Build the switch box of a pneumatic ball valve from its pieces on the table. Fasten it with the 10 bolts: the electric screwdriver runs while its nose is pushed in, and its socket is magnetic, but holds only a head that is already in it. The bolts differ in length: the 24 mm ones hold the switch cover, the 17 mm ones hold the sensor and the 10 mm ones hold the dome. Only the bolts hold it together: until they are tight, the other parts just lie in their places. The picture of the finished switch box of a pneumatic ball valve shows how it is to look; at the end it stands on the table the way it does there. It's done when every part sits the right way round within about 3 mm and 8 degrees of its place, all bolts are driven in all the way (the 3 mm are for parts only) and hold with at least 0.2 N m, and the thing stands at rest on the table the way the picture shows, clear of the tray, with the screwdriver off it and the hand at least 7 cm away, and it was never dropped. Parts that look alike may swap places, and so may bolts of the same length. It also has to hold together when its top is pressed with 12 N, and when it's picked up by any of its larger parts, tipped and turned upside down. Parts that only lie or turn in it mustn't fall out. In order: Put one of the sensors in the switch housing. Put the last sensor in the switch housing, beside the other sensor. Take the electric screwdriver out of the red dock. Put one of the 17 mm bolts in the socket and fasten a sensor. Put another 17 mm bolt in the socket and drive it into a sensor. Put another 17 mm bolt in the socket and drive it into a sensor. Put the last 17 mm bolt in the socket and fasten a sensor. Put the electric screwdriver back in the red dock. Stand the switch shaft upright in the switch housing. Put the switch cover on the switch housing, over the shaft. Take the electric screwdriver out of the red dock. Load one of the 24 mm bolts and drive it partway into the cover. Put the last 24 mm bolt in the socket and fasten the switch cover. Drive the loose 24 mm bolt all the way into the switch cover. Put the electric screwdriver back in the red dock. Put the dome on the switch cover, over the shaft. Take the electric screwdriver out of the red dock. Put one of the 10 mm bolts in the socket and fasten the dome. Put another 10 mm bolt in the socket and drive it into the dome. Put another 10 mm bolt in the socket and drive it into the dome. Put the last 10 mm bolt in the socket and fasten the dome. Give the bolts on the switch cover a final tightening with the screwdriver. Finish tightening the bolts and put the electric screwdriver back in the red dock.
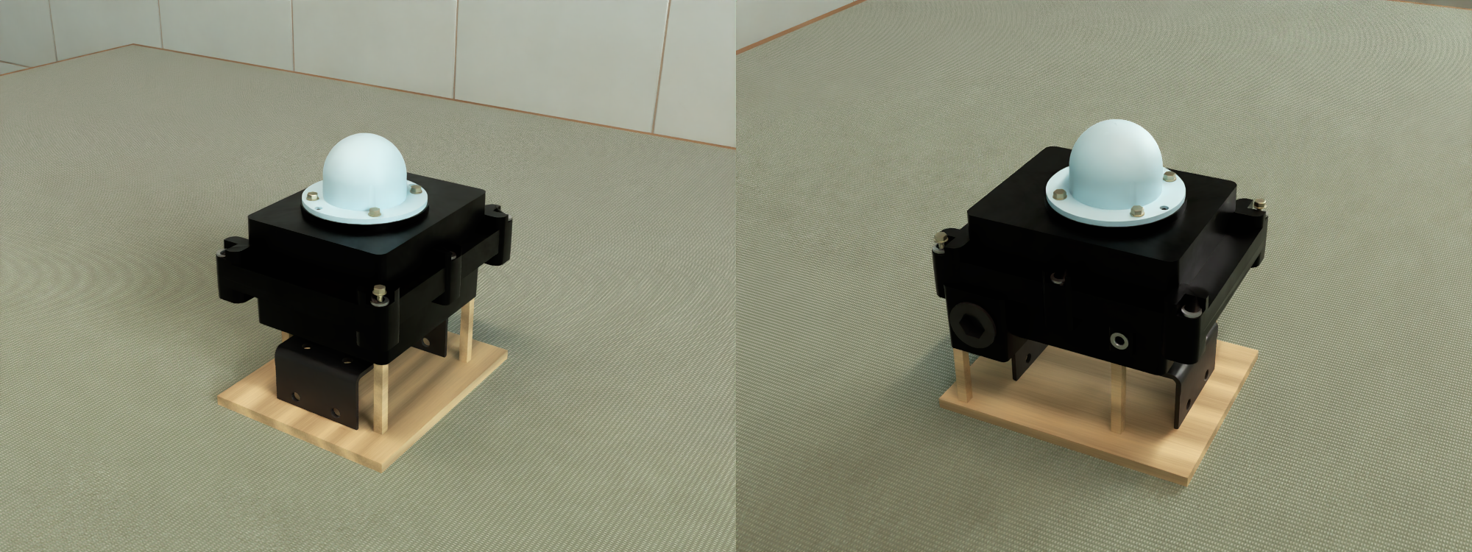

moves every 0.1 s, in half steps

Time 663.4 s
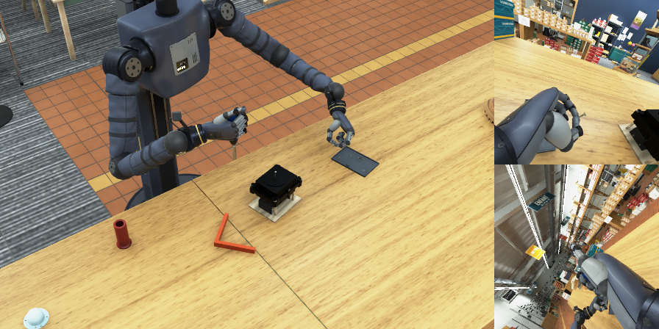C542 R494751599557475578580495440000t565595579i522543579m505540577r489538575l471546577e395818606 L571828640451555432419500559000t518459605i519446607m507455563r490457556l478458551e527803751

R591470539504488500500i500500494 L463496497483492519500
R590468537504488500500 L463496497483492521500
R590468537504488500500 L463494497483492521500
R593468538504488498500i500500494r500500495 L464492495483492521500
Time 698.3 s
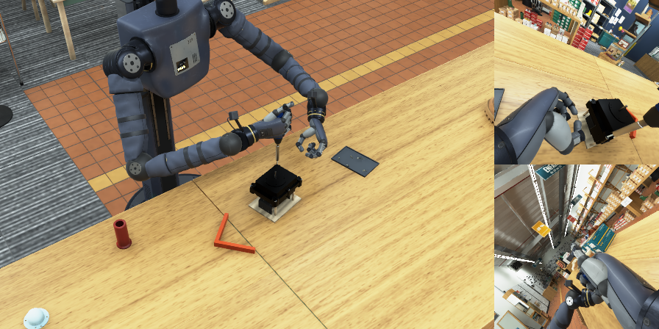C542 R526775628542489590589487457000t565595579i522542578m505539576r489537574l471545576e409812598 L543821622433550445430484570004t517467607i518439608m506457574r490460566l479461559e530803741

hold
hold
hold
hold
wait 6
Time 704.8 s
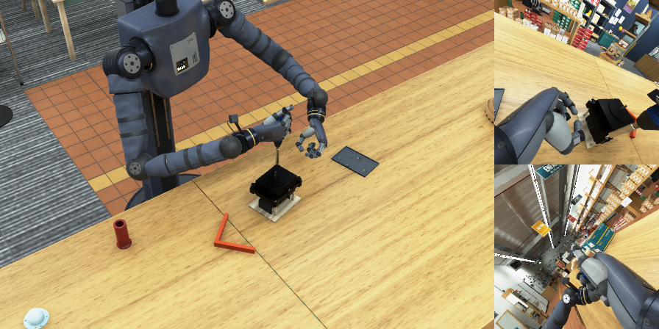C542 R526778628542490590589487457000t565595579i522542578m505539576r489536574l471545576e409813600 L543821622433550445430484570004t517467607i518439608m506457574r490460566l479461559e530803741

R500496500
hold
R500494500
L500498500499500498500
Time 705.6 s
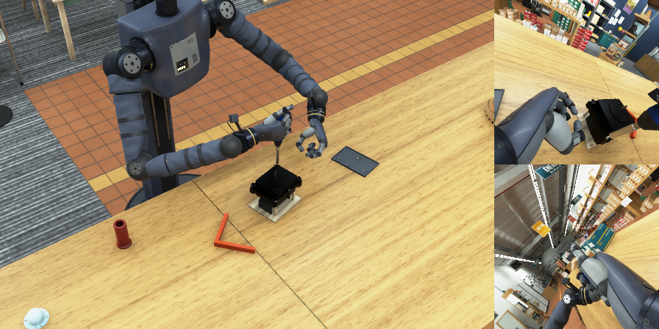C542 R526778628542490590589487457000t565595579i522541578m505539576r489536574l471544576e409813599 L543821622433551445430485570004t517467607i518439608m506457574r490460566l479461559e530803741

R497502499
hold
R499502498
Ri500500494
hold
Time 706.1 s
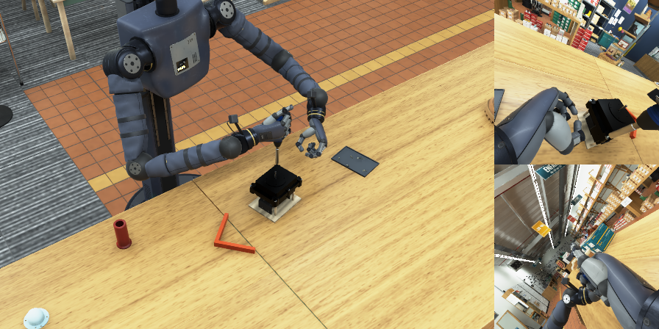C542 R525778628542490590589487457000t566595579i521541578m505539576r489536574l471544576e408814600 L543821622434551445430485570004t517467607i518439608m506457574r490460566l479461559e530803741

hold
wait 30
R499500498
R499496498
R497494499
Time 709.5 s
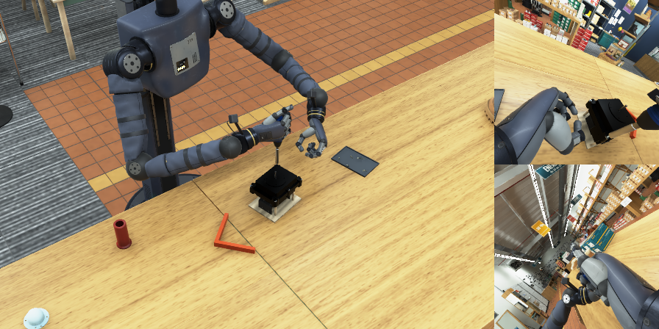C542 R525778628542490590589487457000t566595579i521541578m505539576r489536574l471544576e408813599 L543821622434551445430485570004t517467607i518439608m506457574r490460566l479461559e530803741

R498494501 L500500500
hold
R499496503
hold
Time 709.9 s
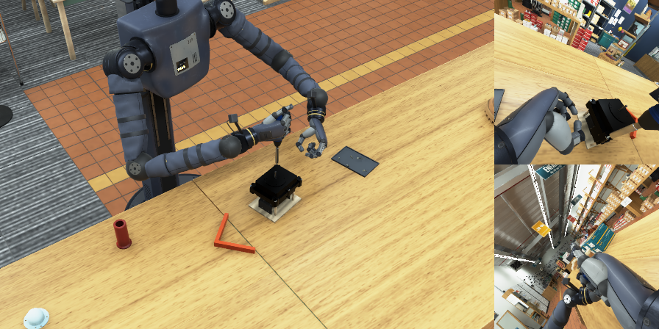C542 R525777628542490590589487457000t566595579i521541578m505539576r489536574l471544576e408813599 L543821622434551445430485570004t517467607i518439608m506457574r490460566l479461559e530803741

R498500501
R498502501
R500502500
R500502500
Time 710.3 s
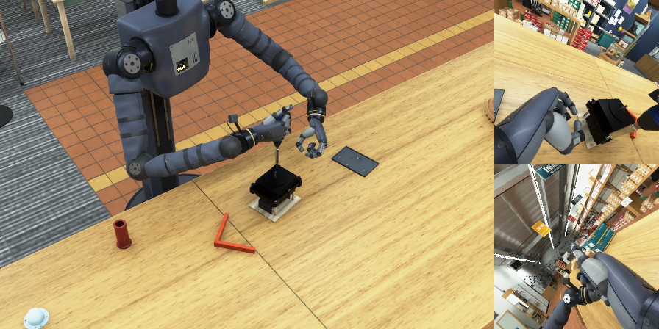C542 R525778628542490590589487457000t566595579i521541578m505538576r489536574l471544576e408814600 L543821622434551445430485570004t517467607i518439608m506457574r490460566l479461559e530803741

R501504502
hold
hold
hold
hold
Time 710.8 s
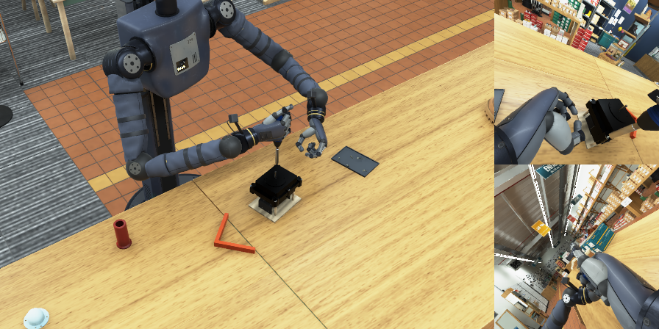C542 R525778629542490590589487457000t566595579i521541578m505538576r489536574l471544576e408813600 L543821622434551445430485570004t517467607i518439608m506457574r490460566l479461559e530803741

hold
hold
R499502498
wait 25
R500500500
R500496500
R502492499
R500492500
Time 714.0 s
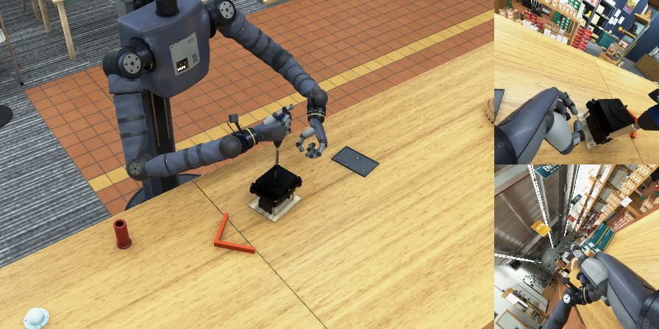C542 R526778628542490590589487457000t566595579i521541578m505538576r489536574l471544576e409813599 L543821622433551445430485570004t517467607i518439608m506457574r490460566l479461559e530803741

hold
hold
hold
R498502501
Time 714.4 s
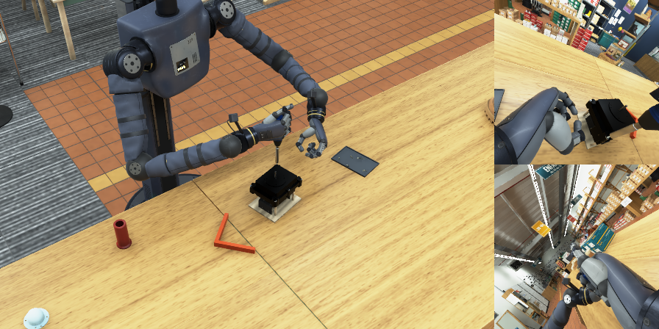C542 R526777629542490590589487457000t566595579i521541578m505538576r489536574l471544576e409813599 L543821622434551445430485570004t517467607i518439608m506457574r490460566l479461559e530803741

hold
R498502501
R500502500
R500504500
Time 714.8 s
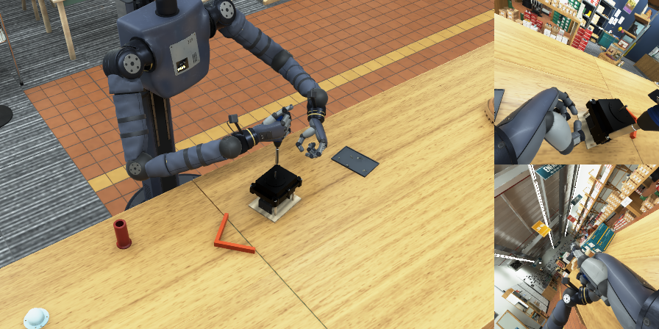C542 R525778629542490590589487457000t566595579i521541578m505538576r489536574l471544576e408814600 L543821622434551445430485570004t517467607i518439608m506457574r490460566l479461559e530803741

Rm500501493
hold
hold
R500502500
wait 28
R500504500
R501508502
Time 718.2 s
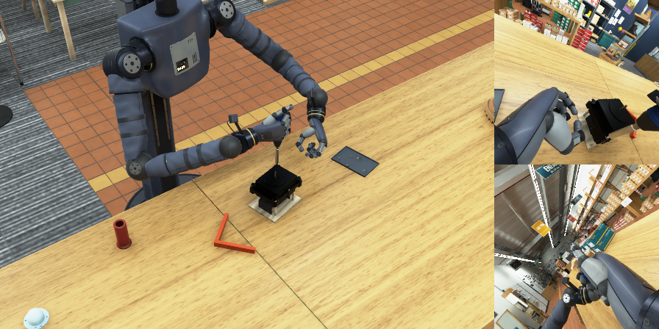C542 R525778629542490590589487457000t566595579i521541578m505538575r489536574l471544576e408814600 L543821622434551445430485570004t517467607i518439608m506457574r490460566l479461559e530803741

R501512502
R501514502
R501514502
R501512502
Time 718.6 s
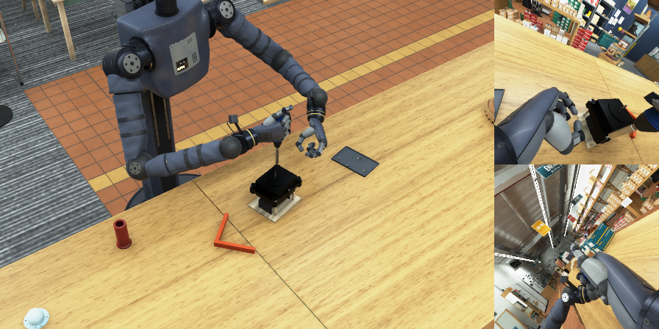C542 R525779629542491590589486457000t566595579i521541578m505538575r489536574l471544576e408814601 L543821622434551445430485570004t517467607i518439608m506457574r490460566l479461559e530803741

R503514501
hold
R502514499
hold
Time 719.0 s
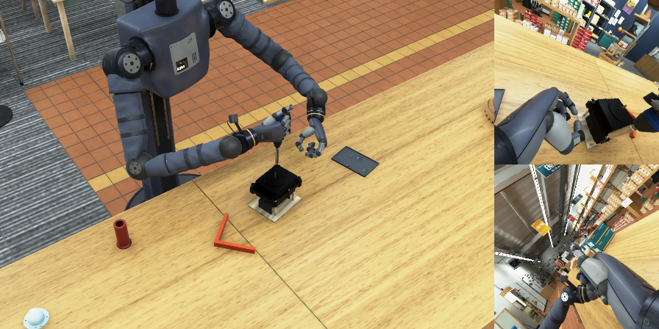C542 R525780630542492590589486457000t566595579i521541578m505538575r489536574l471544576e408814600 L543821622434551445430485570004t517467607i518439608m506457574r490460566l479461559e530803741

hold
hold
hold
Re505522535
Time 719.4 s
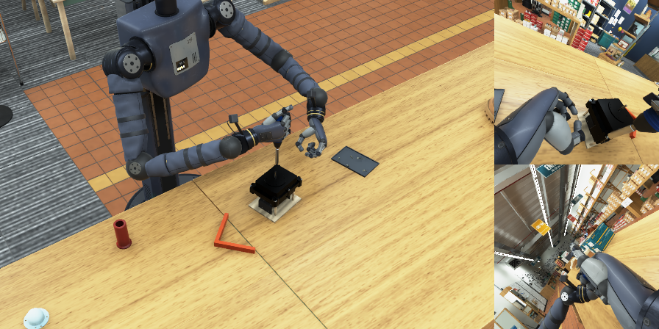C542 R525780630542492590589486457000t566595579i521541578m505538575r489536574l471544576e408814600 L543821622434551445430485570004t517467607i518439608m506457574r490460566l479461559e530803741

hold
R502514499
hold
hold
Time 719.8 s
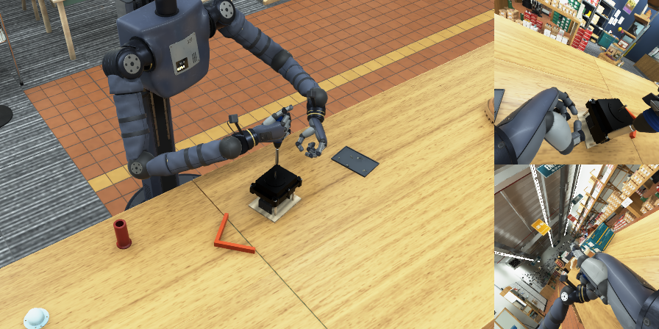C542 R525780630542492590589486457000t566595579i521541578m505538575r489536574l471544576e409816603 L543821622434551445430485570004t517467607i518439608m506457574r490460566l479461559e530803741

R501514497
hold
R502514499
hold
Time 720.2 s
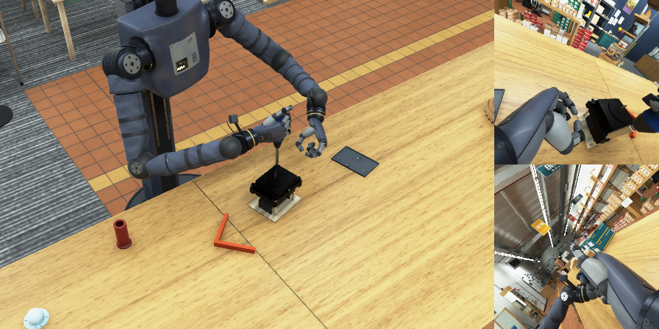C542 R525780630542492591589486457000t566595579i521541578m505538575r489536574l471544576e409816604 L543821622434551445430485570004t517467607i518439608m506457574r490460566l479461559e530803741

hold
hold
hold
hold
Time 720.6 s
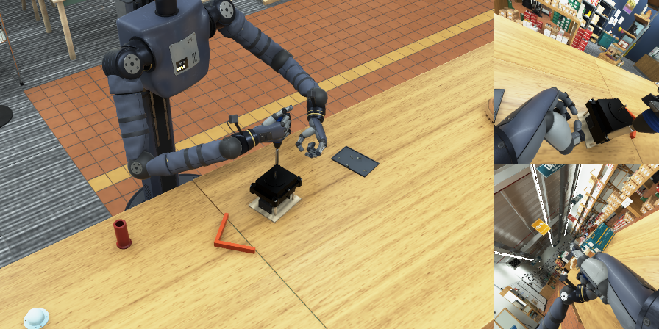C542 R525781630542492591589486457000t566595579i521541578m505538575r489536574l471544576e409816604 L543821622434551445430485570004t517467607i518439608m506457574r490460566l479461559e530803741

R500506496
R497496495
R497492495
hold
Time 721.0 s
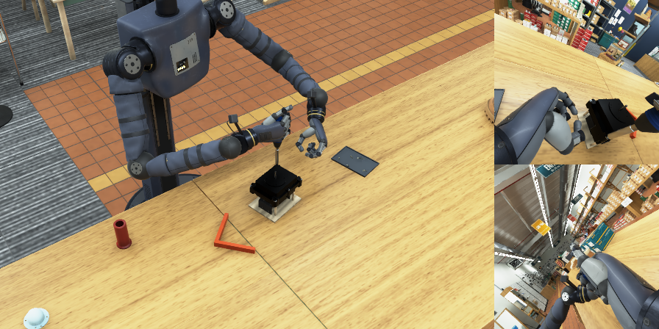C542 R525779629542491590589486457000t566595579i521541577m505538575r489536574l471544576e409816603 L543821622434551445430485570004t517467607i518439608m506457574r490460566l479461559e530803741

R498484496
R498466496
R499458498
R498472501
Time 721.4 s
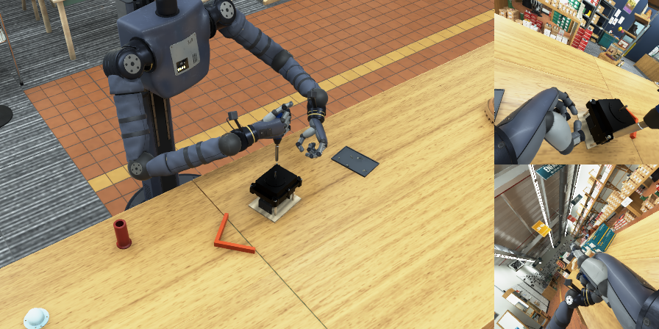C542 R525774629542490590589487457000t566595579i521541577m505538575r489536574l471544576e410814601 L543821622433551445430485570004t517467607i518439608m506457574r490460566l479461559e530803741

R498486501l500499498
hold
hold
Rl500499497
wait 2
Rr500501494
hold
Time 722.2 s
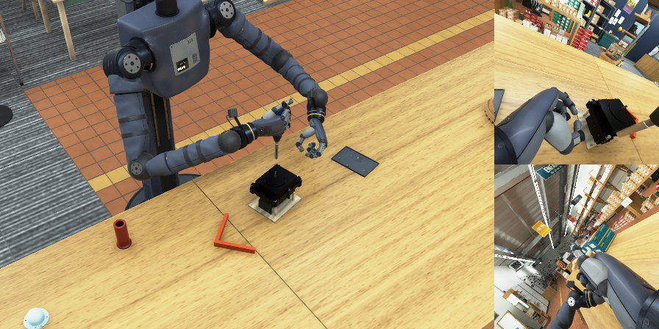C542 R525773629542490590589487457000t566595579i521541577m505538575r489536573l472543575e410813600 L543821622434551445430485570004t517467607i518439608m506457574r490460566l479461559e530803741

hold
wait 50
L506502504502500499500
L520504510504502494500
L538506520507504488500
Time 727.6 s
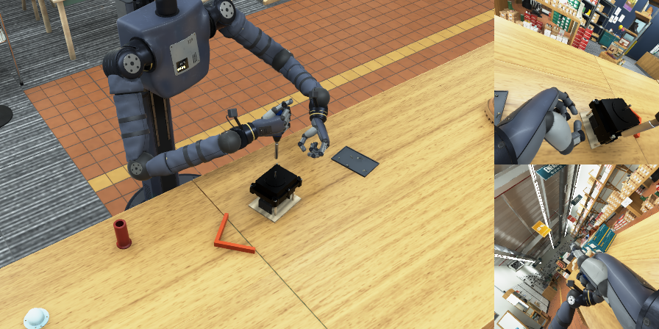C542 R525773629542490590589487457000t566595579i521541577m505538575r489536573l472543575e410813600 L546822623435554447431485571004t517467607i518439608m506457574r490460566l479461559e531802741

R500498500 L558508528509504482500e523474507
L571510533511506477500
L577514537516506473500
L574516536517506470500
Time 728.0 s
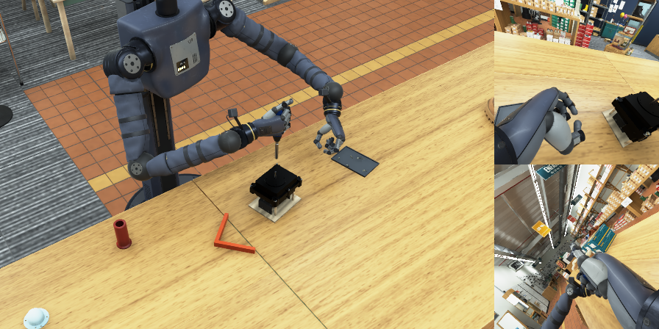C542 R525773629542490590589487457000t566595579i521541577m505538575r489536573l472543575e410814600 L562825631444570456431491572004t517467607i518439608m506457574r490460566l479461559e535796742

L574518536517506470500
L574518534517508470500
L570518531517508470500
L570520531515508471500
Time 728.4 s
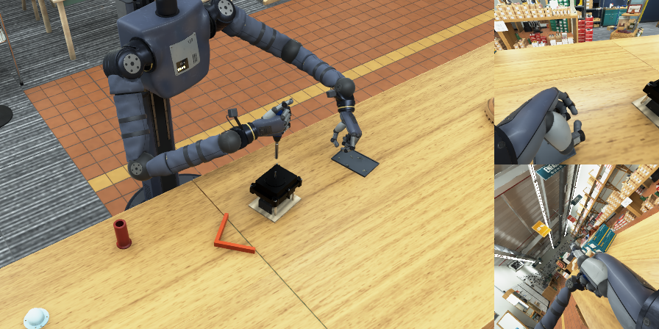C542 R525773628542490590589487457000t566595579i521541577m505538575r489536573l472543575e410814600 L578830639459585468434497575004t517467607i518439608m506457574r490460566l479461559e539791740

L570524531515506471500
L571530528517506470500
L571538528517506470500
L566544528515506471500
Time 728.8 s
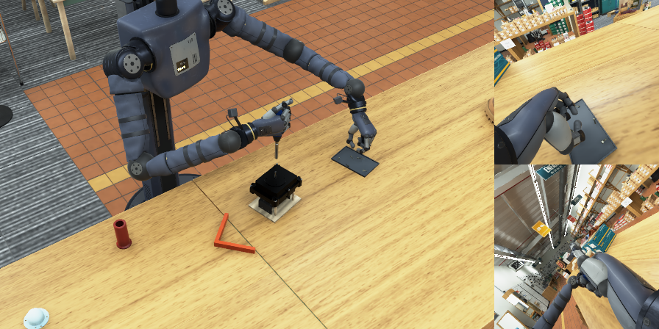C542 R525773628542490590589487457000t566595579i521541577m505538575r489536573l472543575e410814600 L595838646477596481438501579004t517467607i518439608m506457574r490460566l479461559e541789737

L555548527512506474500
L538546520508504481500
L519542508506502488500
L506530504
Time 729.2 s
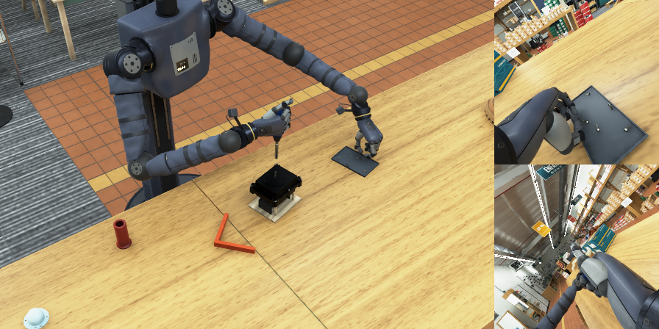C542 R525773629542490590589487457000t566595579i521541577m505538575r489536573l472543575e410814600 L602848650488598487441503581004t517467607i518439608m506457574r490460566l479461559e540790733

L500512500
hold
hold
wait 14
L498500501
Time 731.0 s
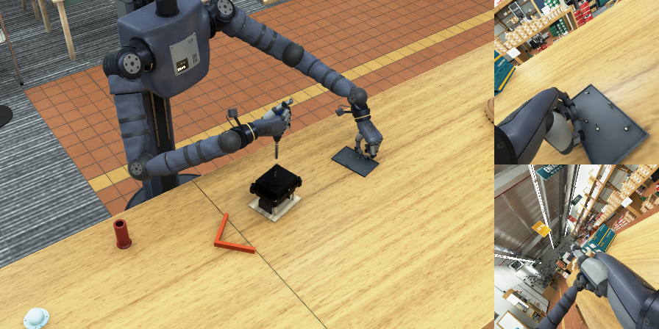C542 R525773628542490590589487457000t566595579i521541577m505538575r489536573l472543575e410814600 L602849650488598487441503580004t517467607i518439608m506457574r490460566l479461559e540790732

L498502501500504500500
L498504501500508500500
L497504499500508500500
L497504499498508501500
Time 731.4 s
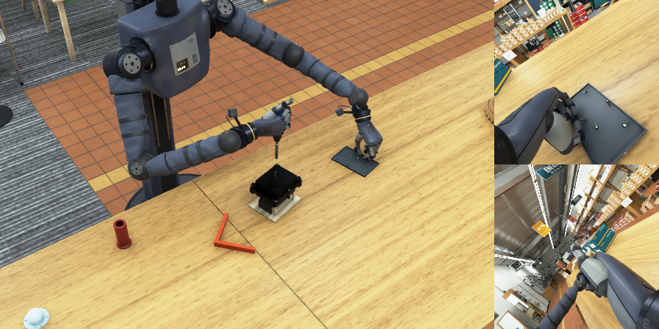C542 R525773628542490590589487457000t566595579i521541577m505538575r489536573l472543575e410814600 L602850650487598488445503583004t517467607i518439608m506457574r490460566l479461559e540790731

L499504498498508501500
L497506499500508500500
L497512499
L497514499
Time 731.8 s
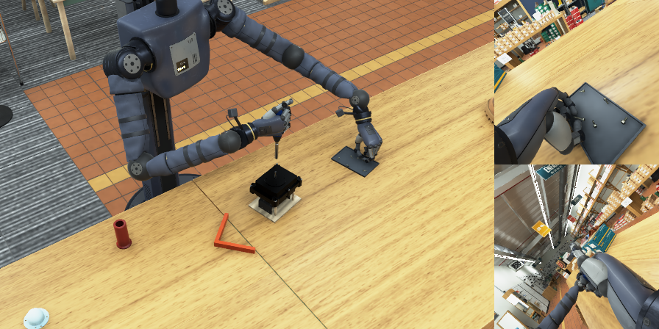C542 R525773628542490590589487457000t566595579i521541577m505538575r489536573l472543575e410814600 L601852649487598488449504586003t517466606i518439608m506457574r490460566l479461559e540791729

L498508501
hold
Lt500496501i500504500
Lt500499500i500503499m500500499
Lt501496498i501505497m500500497r500500497l500500498
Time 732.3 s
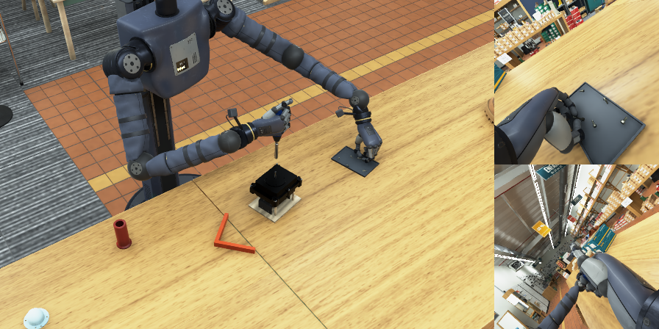C542 R525772629542490590589487457000t566595579i521541577m505538575r489536573l472543575e410814600 L601852649487598488448504586000t518464606i518442608m506457574r490460566l479461559e540791729

Lt500496498i501505497l501500497
Lm500500497r500500497
Lm500500497r500500497l501499497
Lt500498500i500502500m500500497r500500497
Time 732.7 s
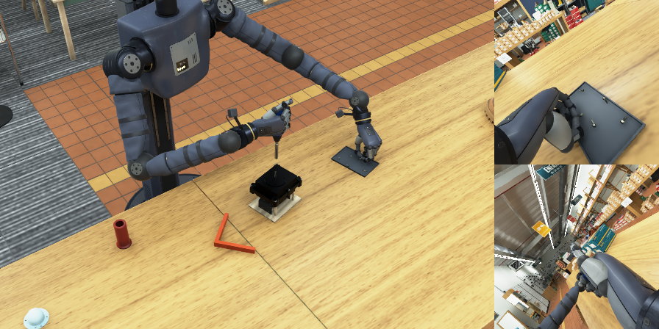C542 R525773628542490590589487457000t566595579i521541577m505538575r489536573l472543575e410814600 L601852649487598488448503586000t518461604i519446605m506457570r490460562l480461556e539791729

Lt500498500m500500497l500500498
Lt500498500i500502500m500500497r500500497l500500498
Lt500497499i501503499m500500497l500500498
Lm500500497r500499497l500499498
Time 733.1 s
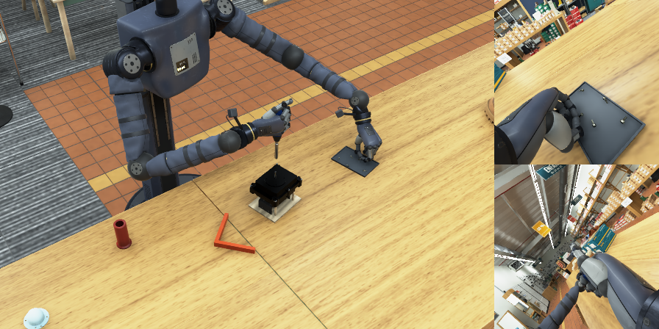C542 R525772629542490590589487457000t566595579i521541577m505538575r489536573l472543575e410814600 L601852650487598488448503586000t518460604i519447606m506457566r491460559l479460553e539791729

Lm500500497l500499498
Li500503499m500499498
Lr499499499l500499499
L498500501m500499499
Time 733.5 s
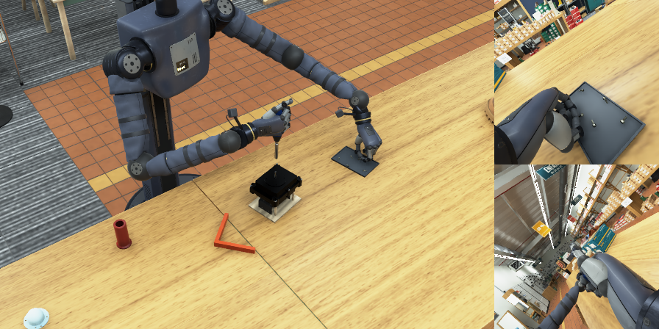C542 R525772629542490590589487457000t566595579i521541577m505538575r489536573l472543575e410814600 L601852649487598488448504586000t518460605i519447606m506456563r490459557l479459551e539791729

L498494501t500496499m500499499r499499499
L498488501r500498499
L498482501i501504498l500499500
L499480498
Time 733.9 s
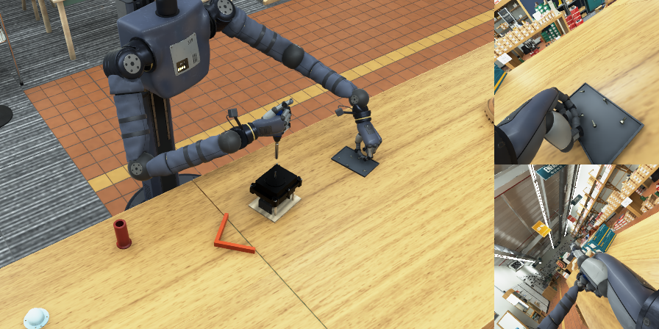C542 R525773628542490590589487457000t566595579i521541577m505538575r489536573l472543575e410814600 L601850650487598488448503586000t518460605i519447607m506455562r490457556l478458551e540791731

L499478498
L499480498
L500488500
hold
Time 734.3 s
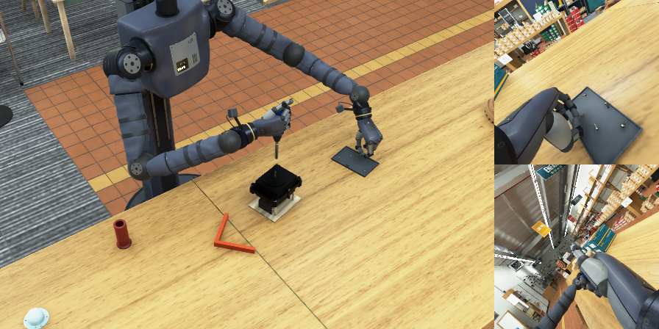C542 R525773628542490590589487457000t566595579i521541577m505538575r489536573l472543575e410814600 L601846649487598488448503586000t518460605i520447607m506455562r490457556l478458551e540790732

hold
hold
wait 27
R500494500 L498488501498498501500e505490506
R502484499500498500500 L496472500497498504500
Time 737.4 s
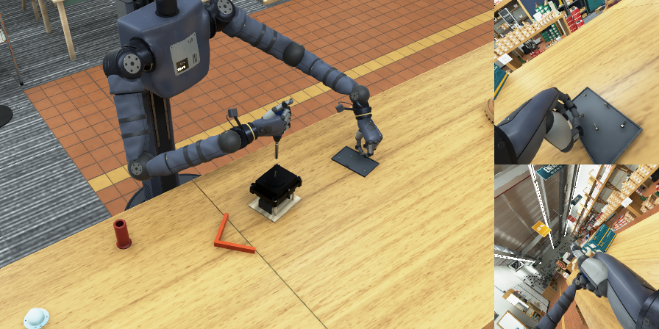C542 R525772628542490590589487457000t566595579i521541577m505538575r489536573l472543575e410813600 L601846649486598488448504585000t518460605i520447607m506455562r490457556l478458551e541789732

R505478497504498498500e513492490 L488458499493494512500
R512478497506498499500 L476454496488490521500
R519478493509498500500 L467458496484486527500t501496499
R528474489511498499500 L457464494481486529500
